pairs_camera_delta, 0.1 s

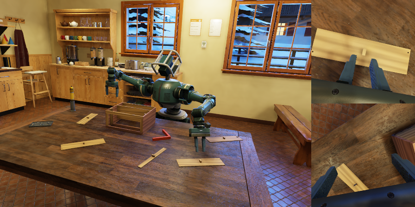R -387 -80 1765, -4 96 27, 83 18 -52, 110. L 251 262 1124, 1 98 -18, -99 -1 -13, 28. Base. Camera 1369, 5 -96 -27

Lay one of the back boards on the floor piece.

L: position x=+0 y=+7 z=-1 | base forward=+0 left=+0 turn_left=+0.0
